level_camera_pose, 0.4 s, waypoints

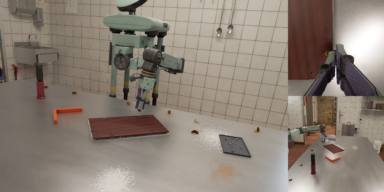R 8 342 966, -16 99 -5, -32 0 95, 0. Base. Camera 403, 2 29 96, 100 -8 0
R502585492484599495468500595000 B500500500

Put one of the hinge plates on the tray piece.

R502589492484598494468500595000
